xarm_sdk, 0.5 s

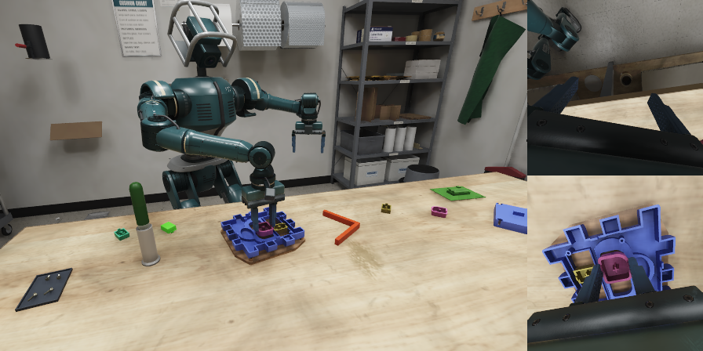R 584 -165 66, 0 0 -100, -29 -96 0, 42. L 371 290 157, 0 0 -100, 79 61 0, 110. Base. Camera 1083 -605 466, -70 62 -35, 67 74 -2
right.set_servo_cartesian([584.1, -165.1, 65.6, -179.8, 0.2, -17.0])
right.set_gripper_position(321)
left.set_servo_cartesian([371.1, 290.4, 157.1, 179.9, -0.2, 127.9])
left.set_gripper_position(850)
base.move(0.0, 0.0, 0.0)

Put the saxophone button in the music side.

right.set_servo_cartesian([585.3, -163.7, 56.7, -179.6, 0.2, -16.8])
right.set_gripper_position(244)
base.move(-0.1, -0.1, 0.0)
